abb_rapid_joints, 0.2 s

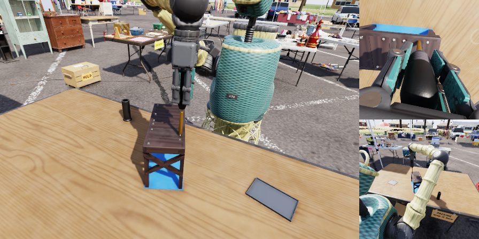R joints 137 20 55 82 -45 -85 122, 779 -47 332, 1 0 -100, 97 24 0, 33. Torso joints 436. Base. Camera 1244 162 564, -77 -36 -53, -45 89 5
MoveAbsJ [137.1,20.1,55.3,81.6,-45.1,-85.4,121.9], vmax, fine, tool0;
g_MoveTo 33.0;
Set_torso [435.6];
Set_base [0.0,0.0,0.0];

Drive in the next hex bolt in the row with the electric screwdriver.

MoveAbsJ [136.9,20.1,55.1,81.8,-45.2,-85.1,122.0], vmax, fine, tool0;
g_MoveTo 23.3;
Set_base [0.0,0.1,0.0];
